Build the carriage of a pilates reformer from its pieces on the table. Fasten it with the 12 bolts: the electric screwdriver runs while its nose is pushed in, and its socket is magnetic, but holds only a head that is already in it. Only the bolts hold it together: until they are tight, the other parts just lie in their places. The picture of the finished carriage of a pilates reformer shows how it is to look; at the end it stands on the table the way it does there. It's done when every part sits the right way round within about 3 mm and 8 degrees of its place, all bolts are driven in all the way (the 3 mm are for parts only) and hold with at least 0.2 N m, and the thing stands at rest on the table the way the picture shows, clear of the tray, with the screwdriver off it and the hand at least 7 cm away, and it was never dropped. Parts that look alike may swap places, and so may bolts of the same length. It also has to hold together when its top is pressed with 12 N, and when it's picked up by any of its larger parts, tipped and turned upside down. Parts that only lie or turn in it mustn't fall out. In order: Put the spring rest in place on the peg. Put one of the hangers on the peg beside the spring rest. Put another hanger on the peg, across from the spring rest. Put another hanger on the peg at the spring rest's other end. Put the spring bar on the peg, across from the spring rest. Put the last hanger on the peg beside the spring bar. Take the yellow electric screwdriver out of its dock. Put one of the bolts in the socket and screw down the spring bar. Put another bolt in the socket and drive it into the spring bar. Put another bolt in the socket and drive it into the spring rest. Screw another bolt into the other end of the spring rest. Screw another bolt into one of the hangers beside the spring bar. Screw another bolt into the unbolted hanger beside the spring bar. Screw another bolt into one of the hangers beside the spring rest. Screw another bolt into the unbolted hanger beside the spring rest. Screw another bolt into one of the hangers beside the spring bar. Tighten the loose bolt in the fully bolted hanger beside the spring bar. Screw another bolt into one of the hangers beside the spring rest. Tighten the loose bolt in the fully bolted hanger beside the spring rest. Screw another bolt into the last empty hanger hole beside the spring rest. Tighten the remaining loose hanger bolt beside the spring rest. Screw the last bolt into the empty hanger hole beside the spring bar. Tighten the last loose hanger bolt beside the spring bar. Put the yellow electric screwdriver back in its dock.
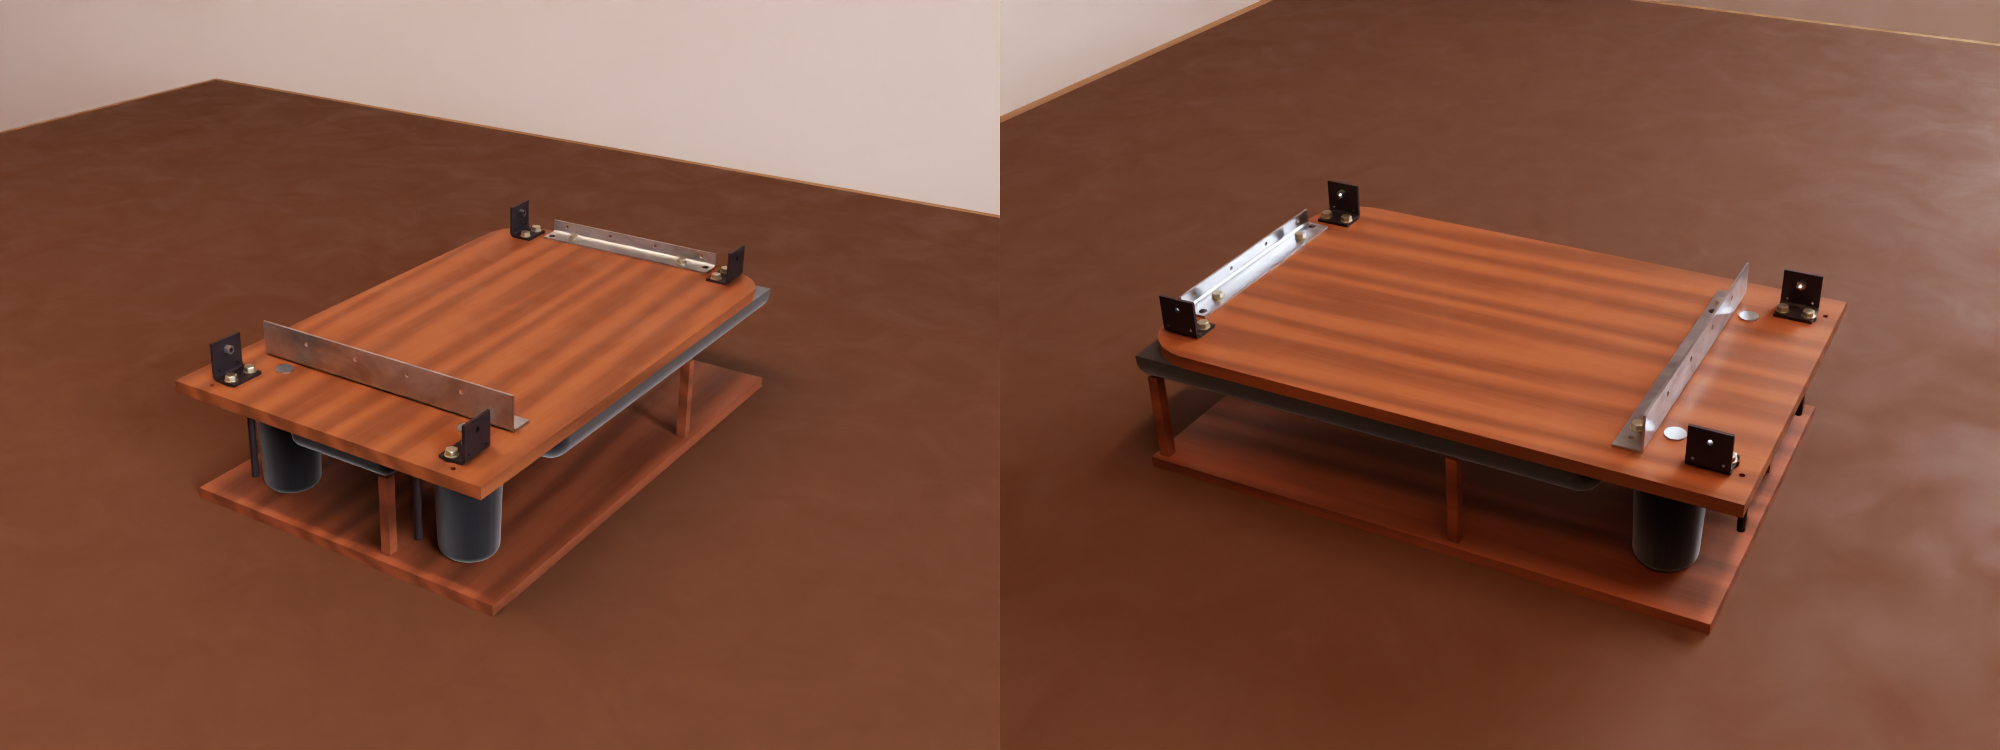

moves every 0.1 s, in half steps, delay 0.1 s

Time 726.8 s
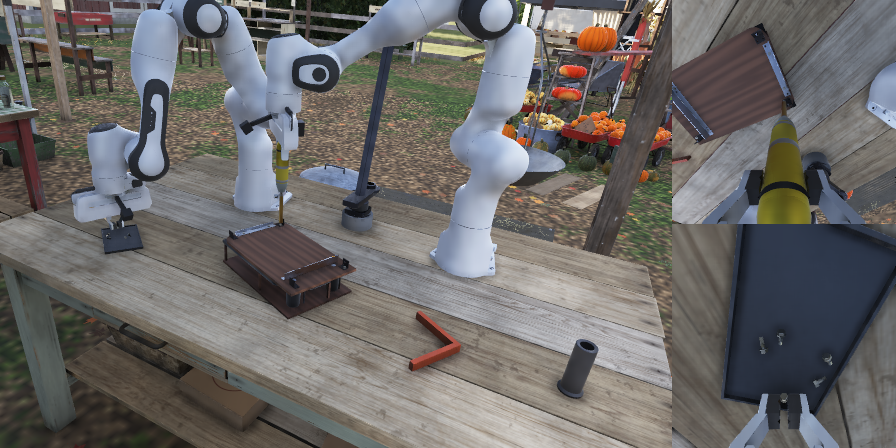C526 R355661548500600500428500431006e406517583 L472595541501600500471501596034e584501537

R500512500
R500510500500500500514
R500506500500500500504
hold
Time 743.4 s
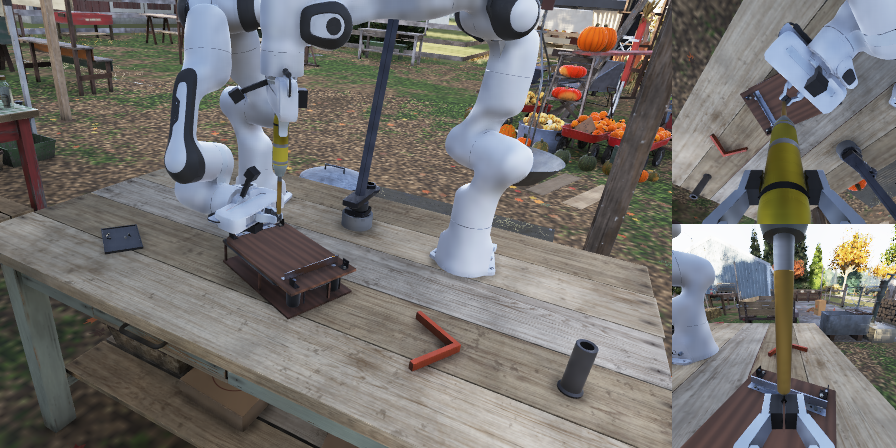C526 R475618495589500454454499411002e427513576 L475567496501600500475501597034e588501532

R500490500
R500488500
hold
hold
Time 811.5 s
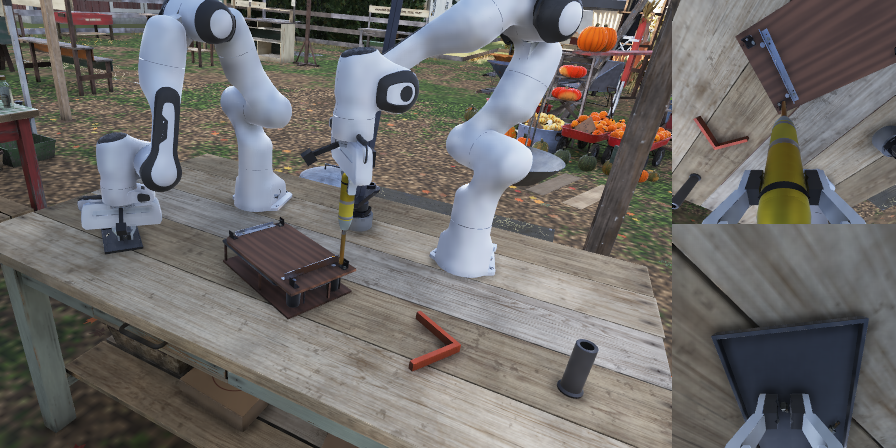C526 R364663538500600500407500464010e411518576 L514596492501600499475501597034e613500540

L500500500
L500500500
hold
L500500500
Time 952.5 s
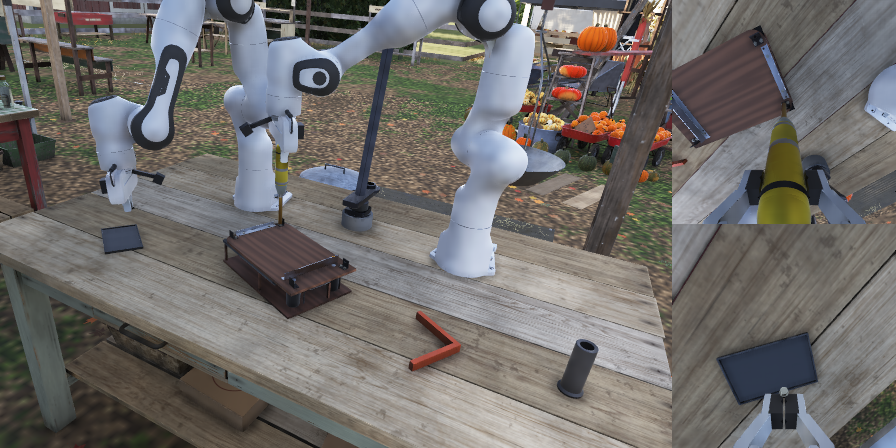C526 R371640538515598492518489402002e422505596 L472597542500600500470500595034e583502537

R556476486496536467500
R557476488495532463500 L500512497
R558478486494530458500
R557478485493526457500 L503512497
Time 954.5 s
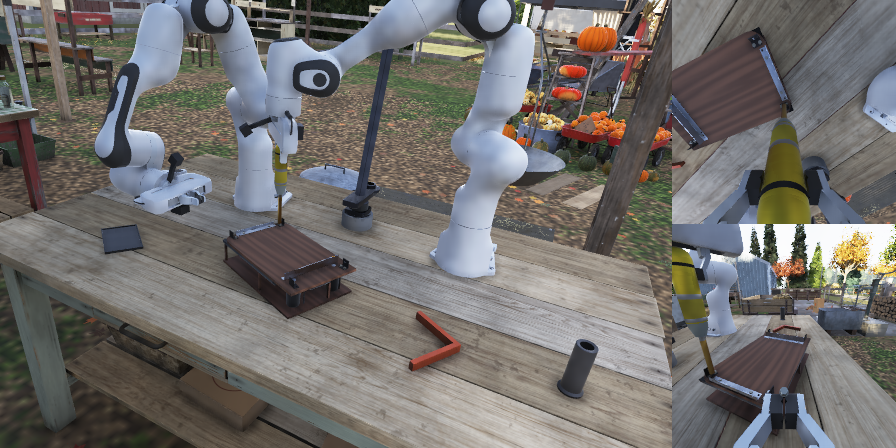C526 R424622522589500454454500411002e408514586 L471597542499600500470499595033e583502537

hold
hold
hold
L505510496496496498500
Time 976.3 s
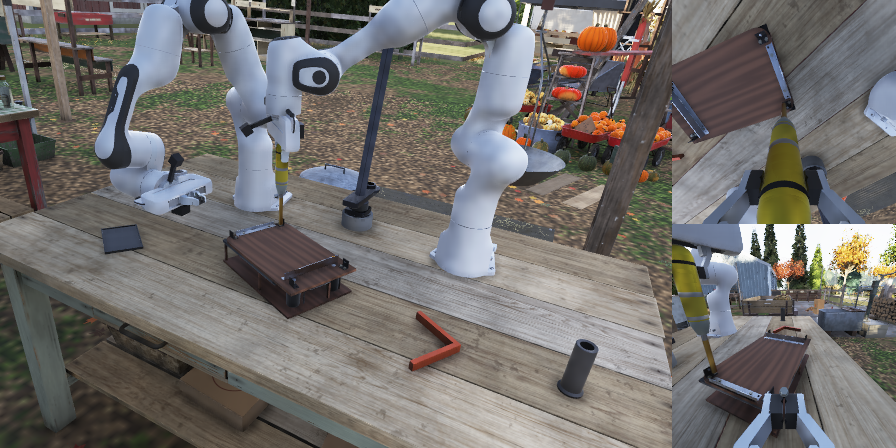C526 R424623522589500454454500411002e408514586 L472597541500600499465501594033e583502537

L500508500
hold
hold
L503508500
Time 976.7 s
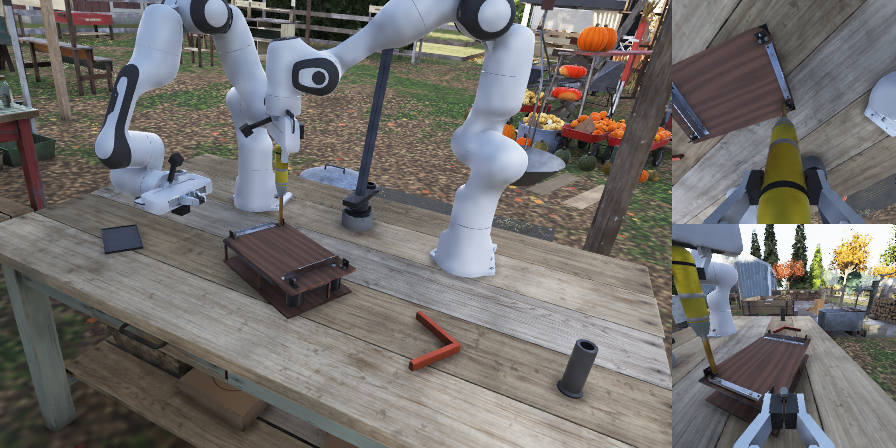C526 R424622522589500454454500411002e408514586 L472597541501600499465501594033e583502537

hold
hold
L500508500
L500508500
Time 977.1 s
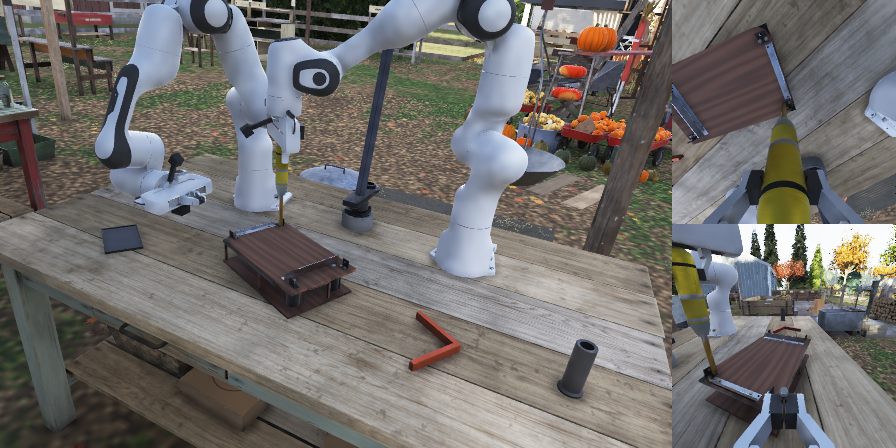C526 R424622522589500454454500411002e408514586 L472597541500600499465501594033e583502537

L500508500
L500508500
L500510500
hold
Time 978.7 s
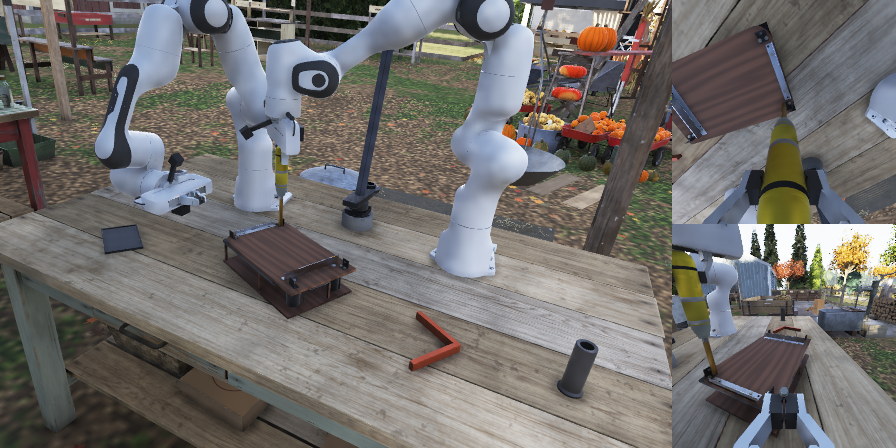C526 R424622522589500454454500411002e408514586 L472598541500600499465501593033e583502537

hold
hold
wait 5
L500502500498496501500
L502496499498490501500
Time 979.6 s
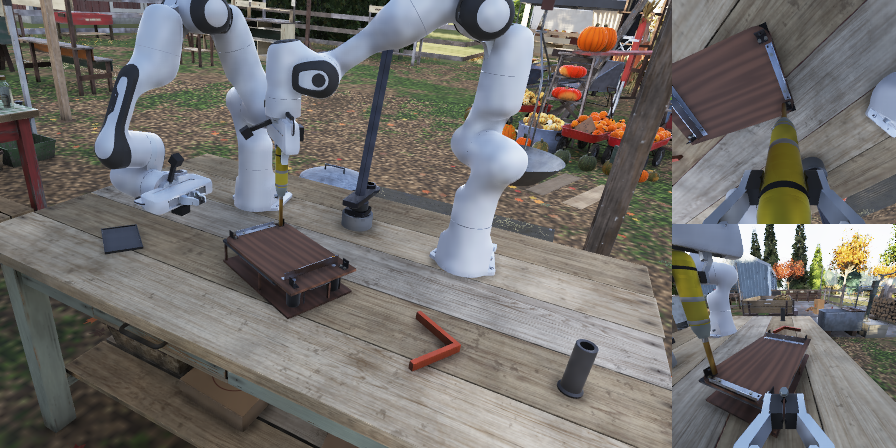C526 R424623522589500454454500411002e408514586 L472598541500600499464501593033e583502537

L502488499500490500500
L502482499
L500478500
hold
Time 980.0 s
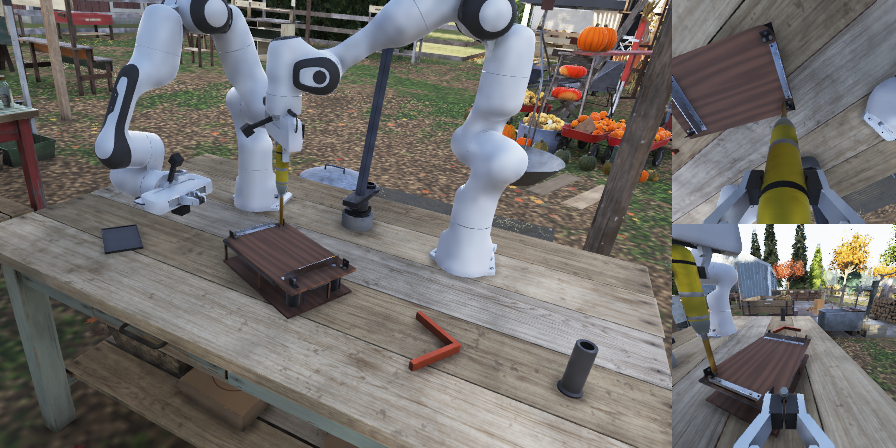C526 R424623522589500454454500411002e408514586 L472596541500600499460501592033e584501537

hold
hold
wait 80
R502498499 L500496500
R512492493 L500484500
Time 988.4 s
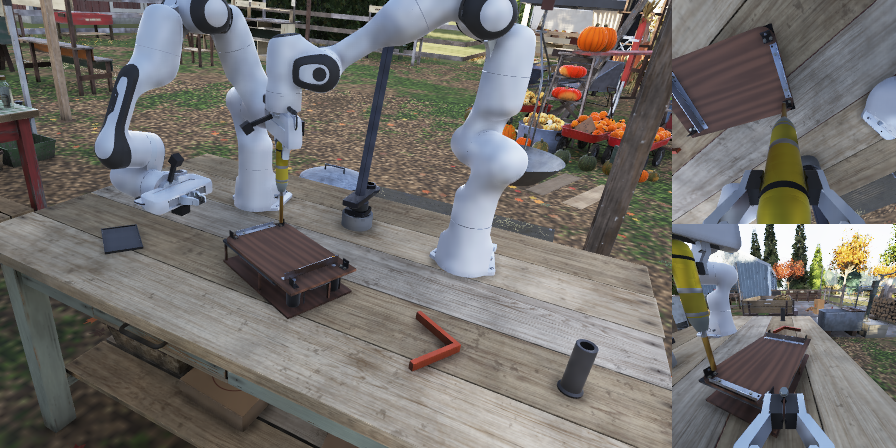C526 R424622522589500454454500411002e408514586 L472595541501600499460501592033e584501537

R527482486 L500466500
R550476475 L497442500
R568474466 L493428495500502500500
R586482456 L477422478500504500500
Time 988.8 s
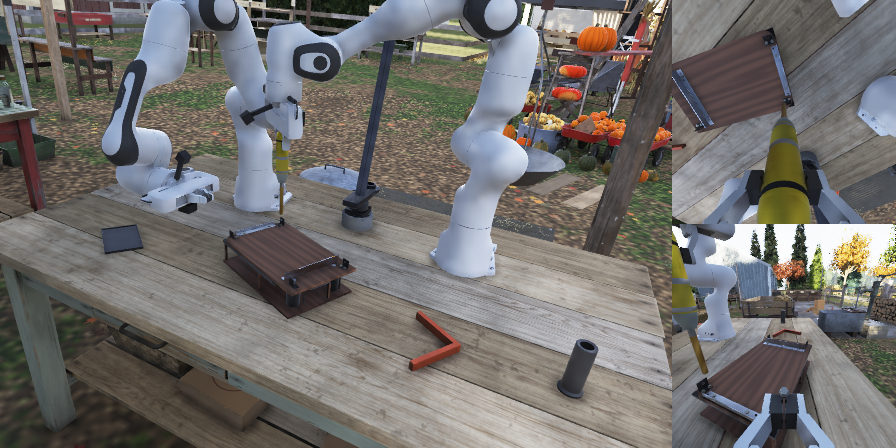C526 R431619518589499455455500411002e412512587 L472587541500600499461501592033e586501538

R595490452 L462426456500506500500
R593500453 L454440434500506500500
R587506455 L457454422498508501500
R581514460 L475470409498508501500
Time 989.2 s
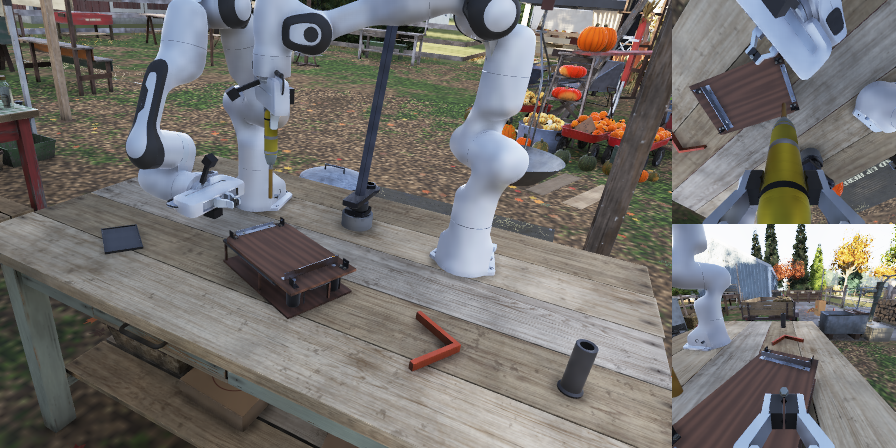C526 R450617508589499455455500411002e419510584 L464573531500600499465501594033e584501536

R574518464 L499476400501508502500
R562522468 L526482399501508502500
R554522472 L545486407498508501500
R548516477 L551490423498506501500
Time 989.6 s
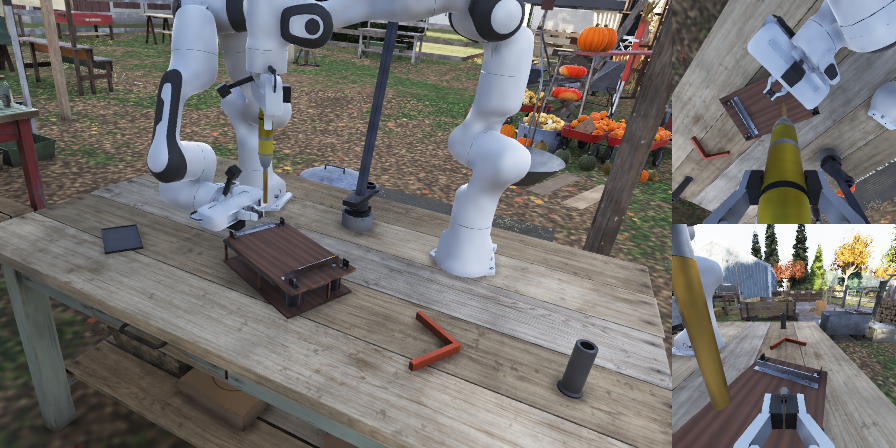C526 R465621501589499455455500411002e422513578 L466568510500600499471501596033e583502533

R542506479 L547492434500504500500
R535500482 L531496449500504500500
R527500486 L517496463
R514500491 L507498484499502498500
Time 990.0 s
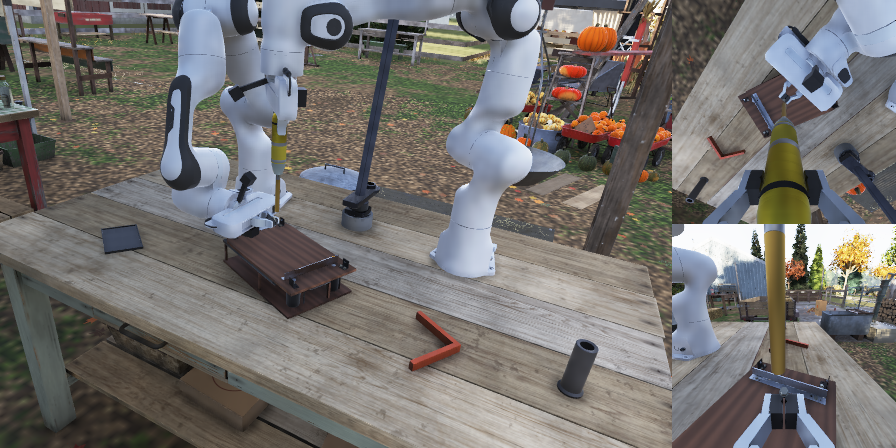C526 R474622497589499455455500411002e424515574 L475567497499600499475500597033e589500533

L502498493
hold
L500498500
hold
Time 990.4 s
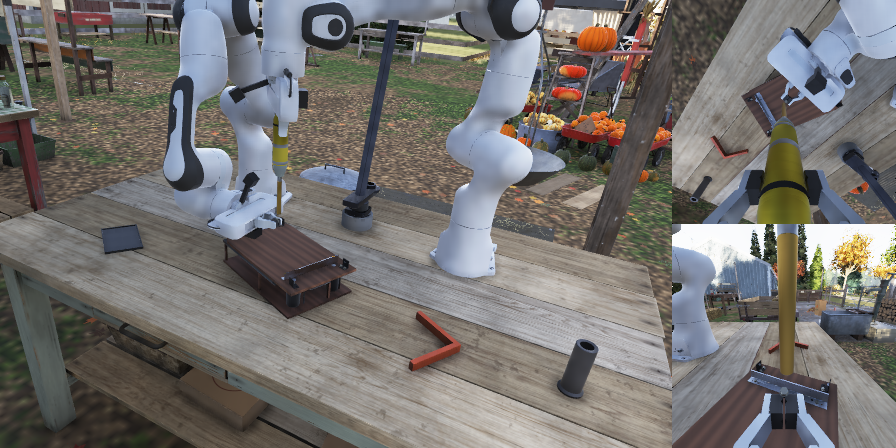C526 R475622496589499454454500411002e424515573 L475567496500600499475501597033e589500533

hold
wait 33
R503498497500500500509
R508496494
R511492494
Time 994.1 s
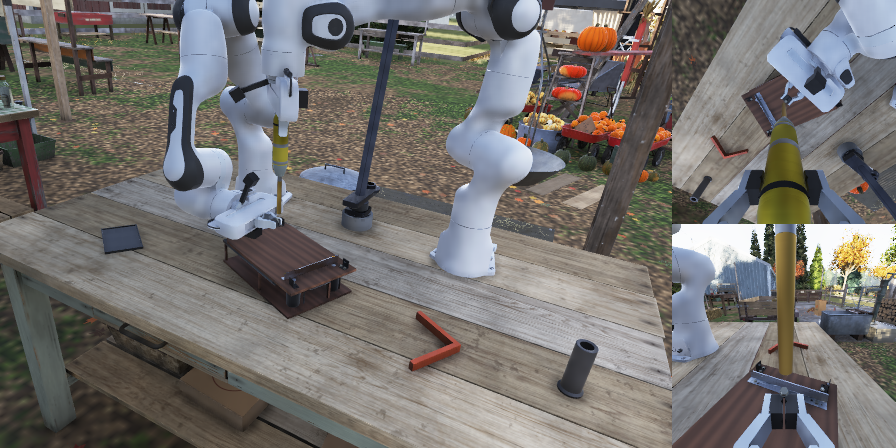C526 R475622496589499454454500411002e424515573 L475567496500600499475501597033e589500533

R506492498500500500509
R502494499500500500509
R499494498500500500509
R499492498
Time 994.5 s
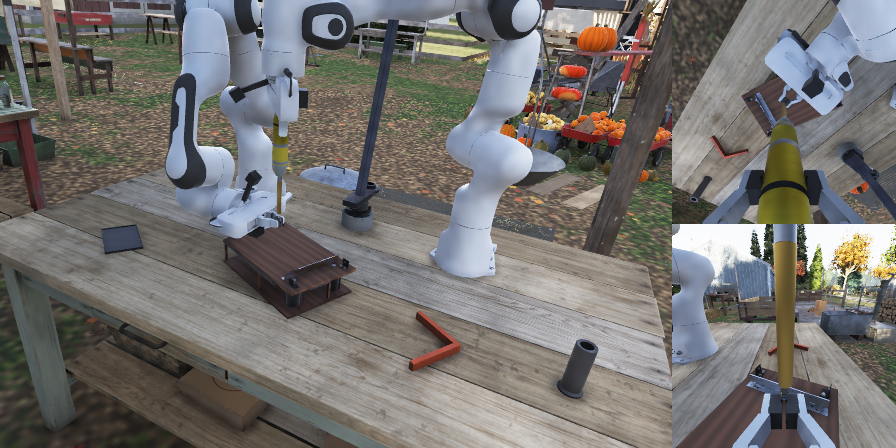C526 R476621495589499454454500411002e425515574 L475567496500600499475501597033e589500533

R499492498500500500509
R500494500
R500496500
hold
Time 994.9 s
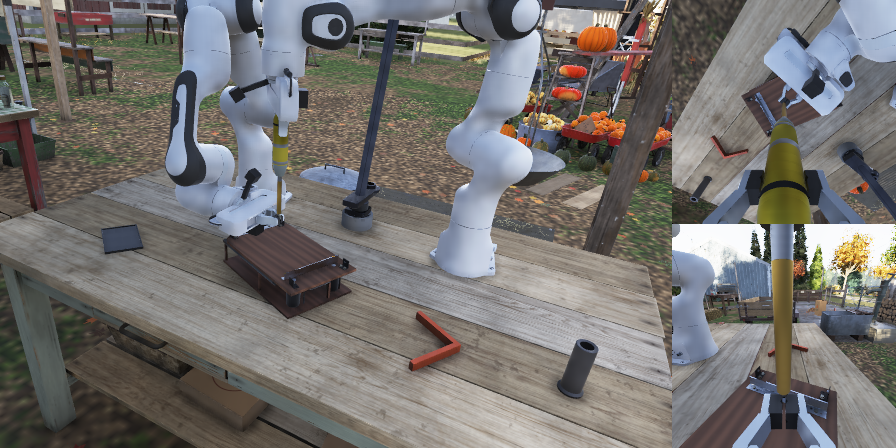C526 R476619495589499454454500411002e426514575 L475567496500600499475501597033e589500533

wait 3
R498502501500500500490
R497506503
R496508501
hold
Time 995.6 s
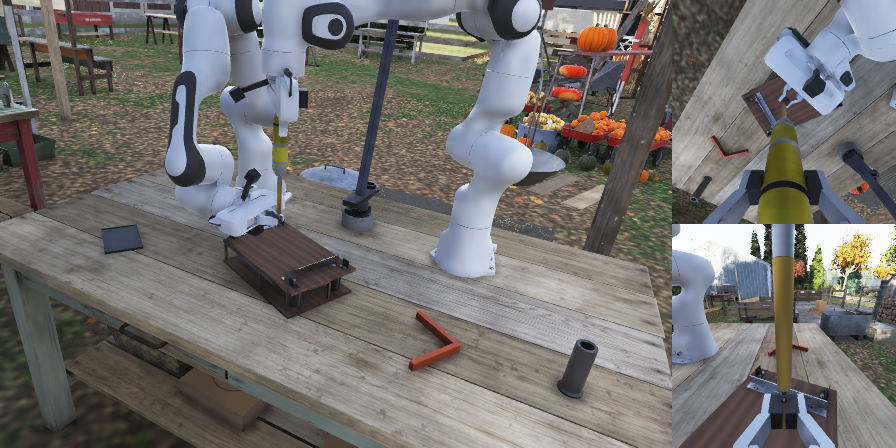C526 R476620495589499454454500411002e426514575 L475567496500600499475501597033e589500533

R498498501
R501496502
R500494500
R502494499
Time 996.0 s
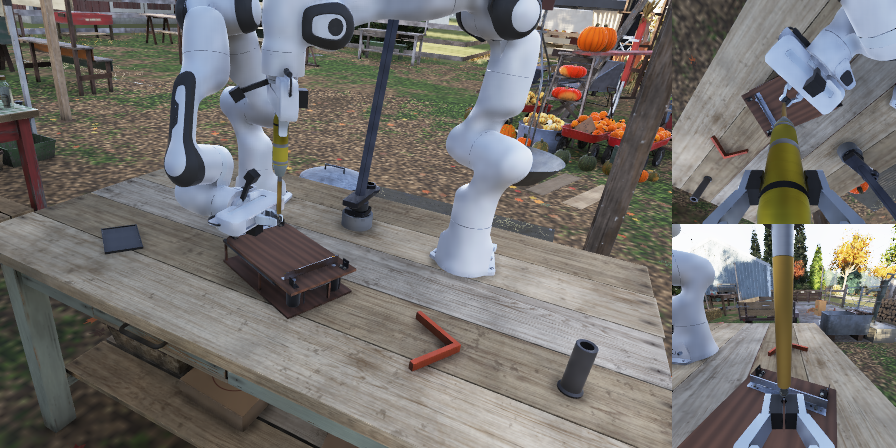C526 R476620495589499454454500411002e426514575 L475567496500600499475501597033e589500533

R500490500
R500490500
hold
hold
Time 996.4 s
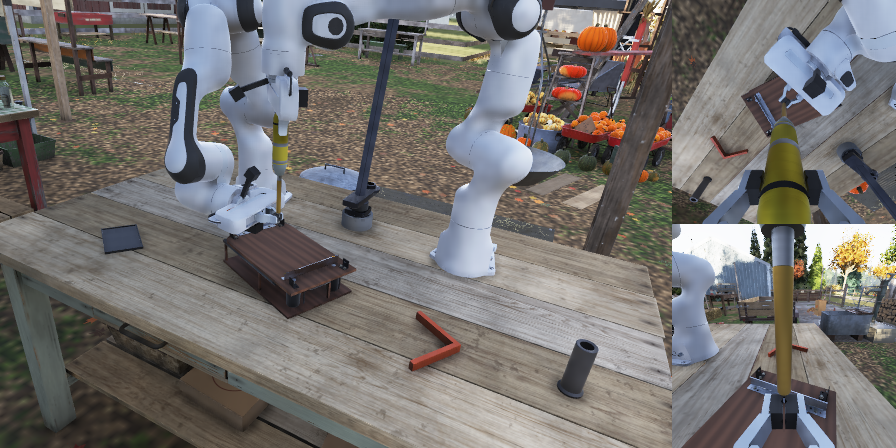C526 R476618495589500454454500411002e426513576 L475567496499600499475501597033e589500533

R500496500
hold
R500498500
R500502500
R500502500
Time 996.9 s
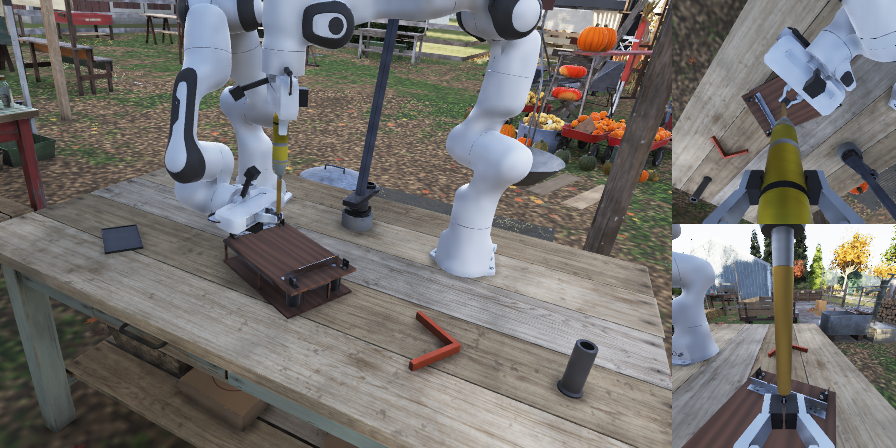C526 R476618495589500454454500411002e426513576 L475567496499600499475501597033e589500533

R500502500
hold
hold
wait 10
R500506500
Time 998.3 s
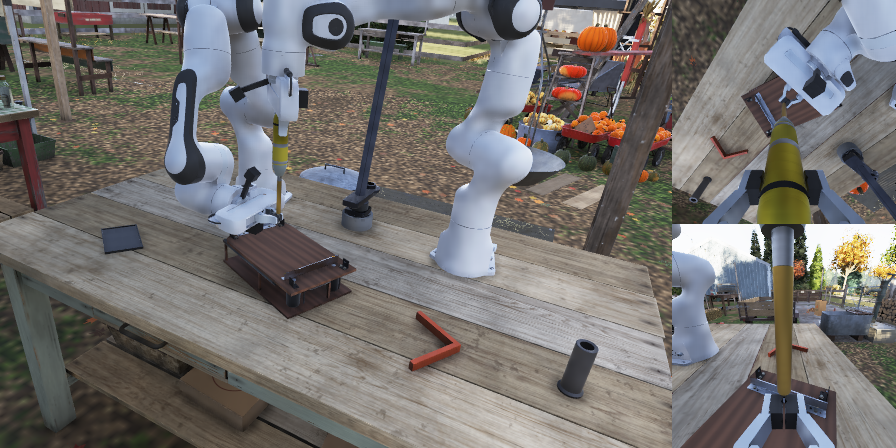C526 R476619495589499454454500411002e426513575 L475567496499600499475501597033e589500533

R500512500
hold
hold
hold
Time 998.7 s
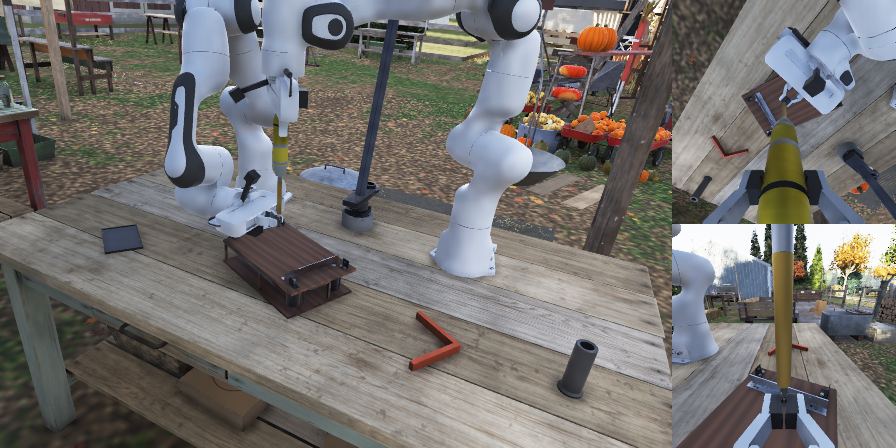C526 R476620495589499454454500411002e425514574 L475567496500600499475501597033e589500533

R500496500
R498494501
R498490501
R498490501
R500490500
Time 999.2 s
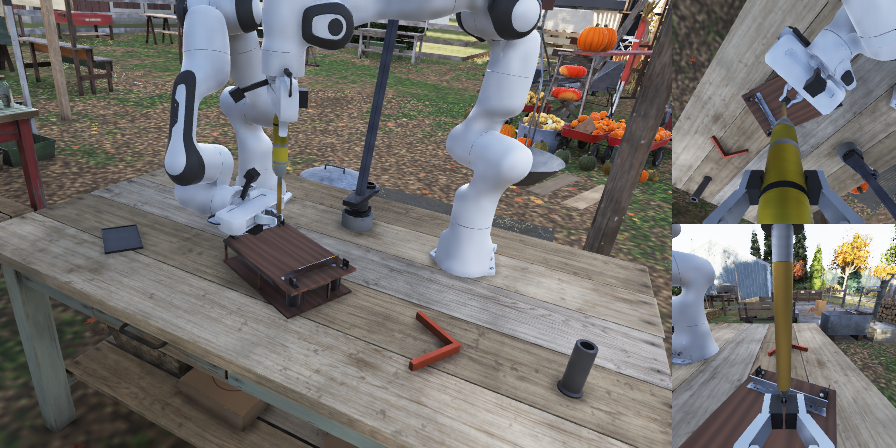C526 R476619495589499454454500411002e426513575 L475567496500600499475501597033e589500533

hold
hold
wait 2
R500500500
R500502500
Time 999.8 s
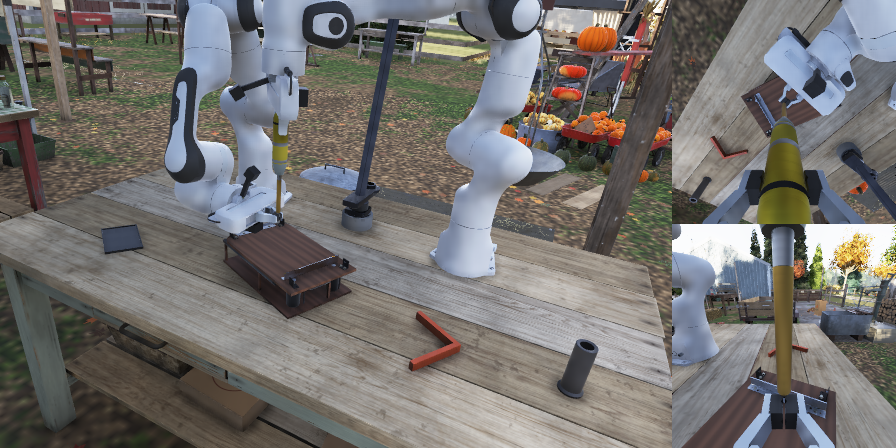C526 R476618495589500454454500411002e427513576 L475567496499600499475501597033e590500533

hold
hold
R498500501
hold
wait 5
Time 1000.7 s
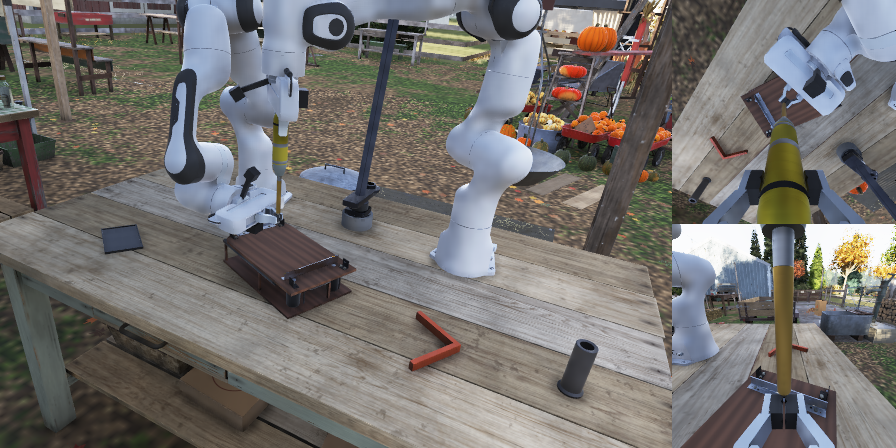C526 R476618495589500454454500411002e426513576 L475567496499600499475500597033e590500533

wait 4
R500502500
R500508500
R498516501
R496518501
R494516502
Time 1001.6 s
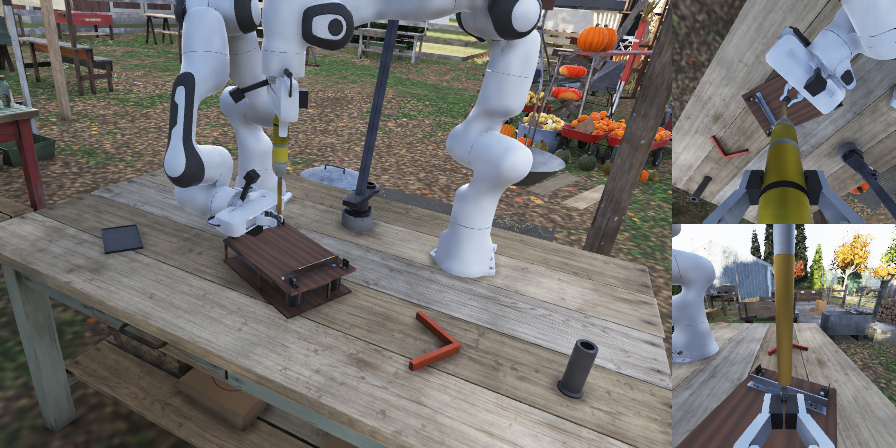C526 R475621495589499455455500411002e425514574 L475567496500600499475501597033e589500533

R496510501
hold
hold
hold
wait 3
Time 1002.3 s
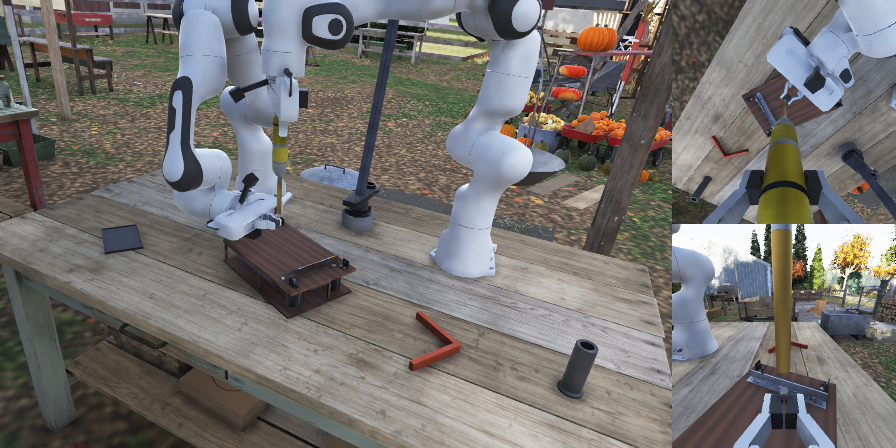C526 R475622495589499454454500411002e424516573 L475567496500600499475501597033e589500533

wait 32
R500500500500500500509
R503498497
R511494494
R512492496
R506492498500500500509
R500492500500500500509
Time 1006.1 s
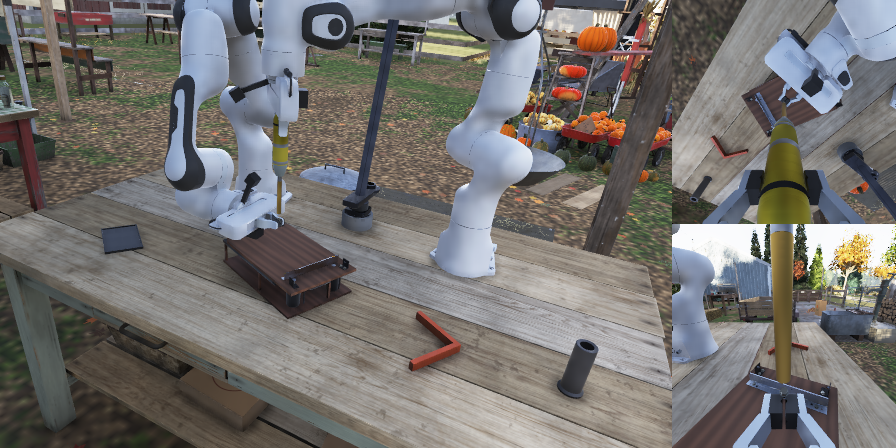C526 R476621495589499455455500411002e425515573 L475567496500600499475501597033e589500533

R500490500500500500509
R500492500
R500492500498500501509
hold
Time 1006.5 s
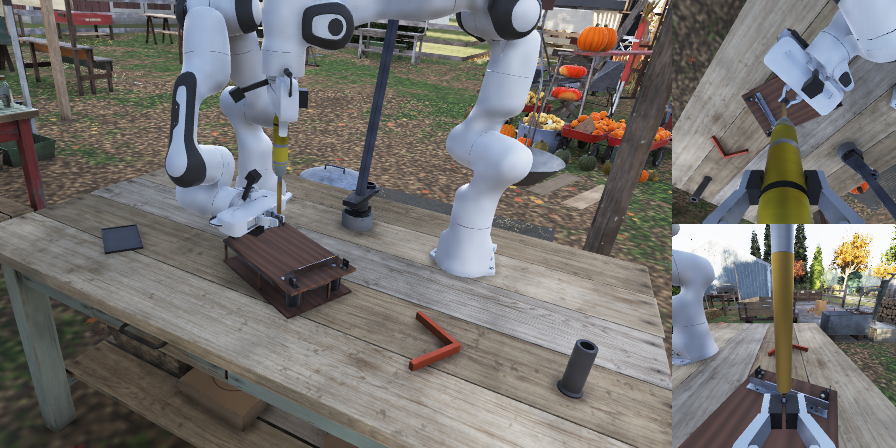C526 R476620495589500454454500411002e426514575 L475567496500600499475501597033e589500533

hold
hold
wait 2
R497500500500500500490
R497504500
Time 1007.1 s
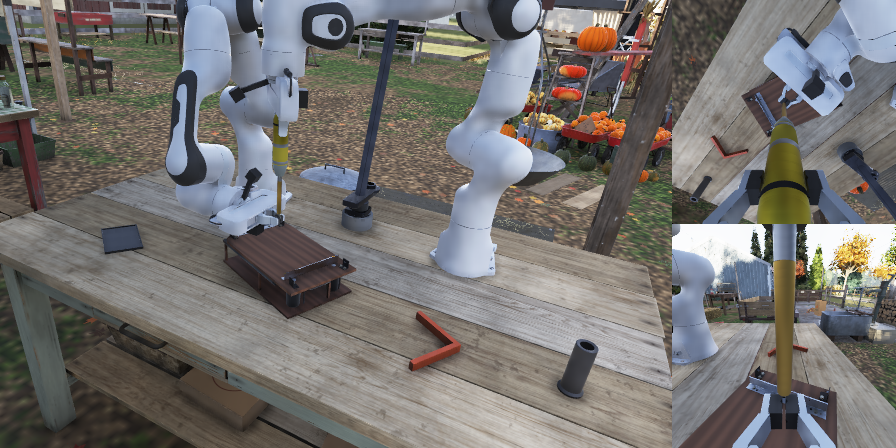C526 R476619495589500455455499411002e426514575 L475567496500600499475501597033e589500533

R496508501
hold
hold
hold
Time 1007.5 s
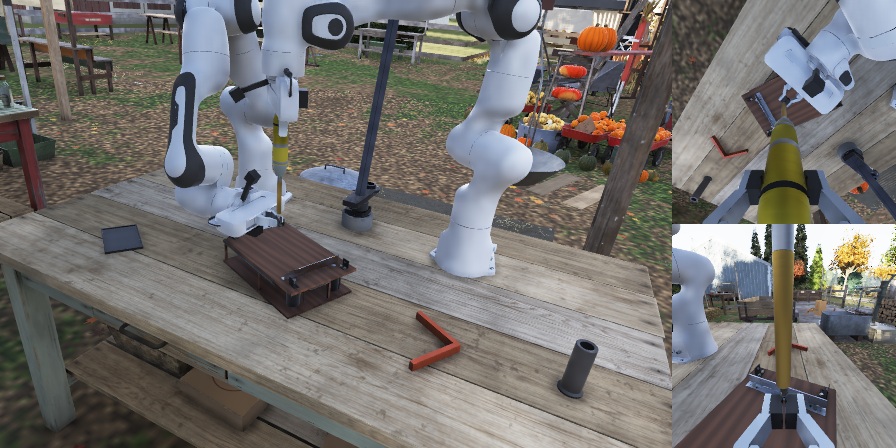C526 R476620495589500455454499411002e426514574 L475567496500600499475501597033e589500533

R500496500
R500494500
R500490500
R500490500
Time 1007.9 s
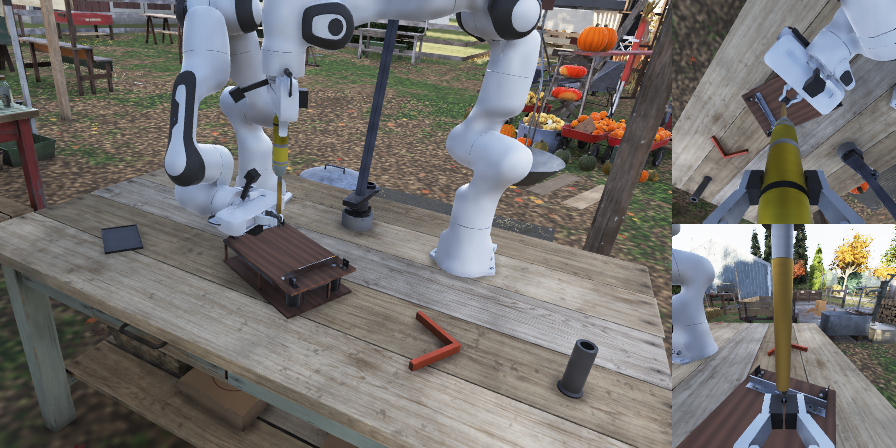C526 R476619495589500454454499411002e426514575 L475567496500600499475501597033e589500533

R500490500
hold
hold
hold
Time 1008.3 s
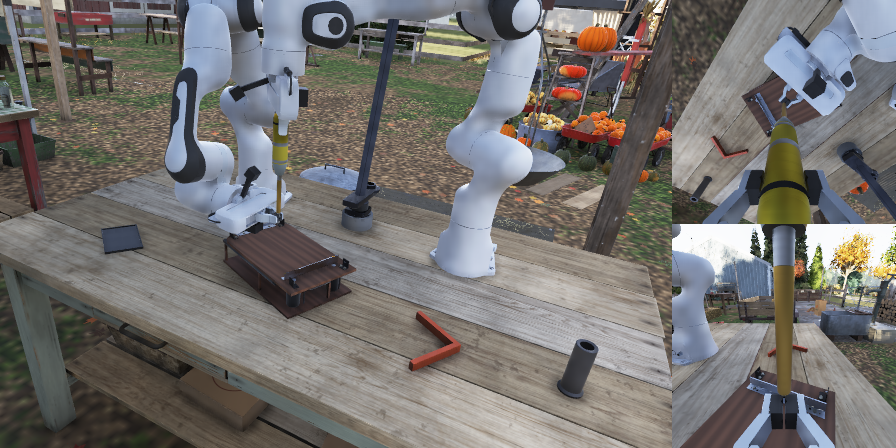C526 R476618495589500454454499411002e427513576 L475567496499600499475501597033e589500533

hold
R500500500
R500502500
hold
hold
R500500500
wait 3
